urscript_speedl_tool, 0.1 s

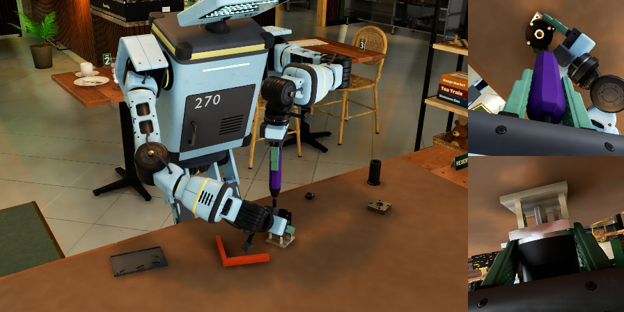R 134 823 1341, 47 57 67, -82 0 57, 60. L 113 608 1327, -1 100 0, -24 0 -97, 32. Camera 870, 0 40 91, 100 1 0

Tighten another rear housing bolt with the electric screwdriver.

speedl(in_tool([0.000, 0.000, 0.000, 0.00, 0.00, 0.00]), a=5) # right
rq_move(130) # right
speedl(in_tool([0.000, 0.000, 0.000, 0.00, 0.00, 0.00]), a=5) # left
rq_move(194) # left
